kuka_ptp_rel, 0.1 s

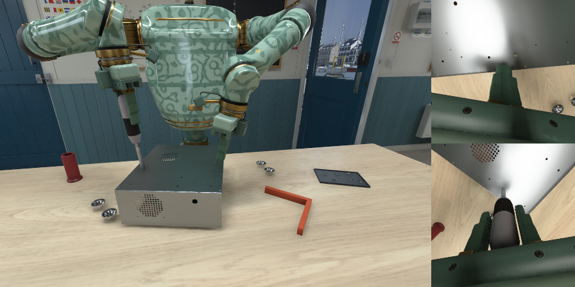R joints 82 39 -77 100 -134 116 73, 471 -172 253, -6 7 -100, 79 62 0, 36. L joints 98 14 -123 78 131 -63 131, 489 50 142, -11 -19 -98, -87 49 0, 0. Torso joints 371. Base. Camera 981 -32 364, -93 13 -35, 14 99 -1

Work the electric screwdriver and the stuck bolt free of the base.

R: PTP_REL {A1 0.43, A2 -0.07, A3 -0.59, A4 0.21, A5 -0.09, A6 -0.14, A7 -1.56}
L: GRIP(0.2)
